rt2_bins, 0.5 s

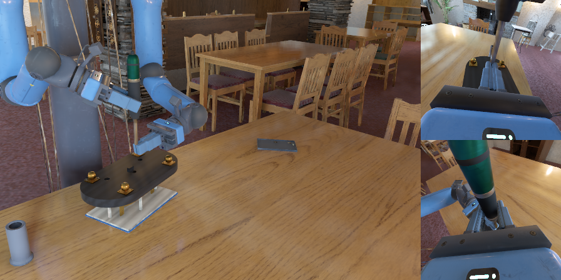R 455 -19 292, 38 81 -45, 91 -42 1, 30. L 453 -9 169, 26 -95 -15, -96 -27 0, 2. Base. Camera 1291 -403 573, -74 55 -38, 58 81 3

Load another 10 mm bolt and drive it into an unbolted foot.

0 129 127 130 128 128 128 255 128 128 128 128 128 128 255 128 128 128
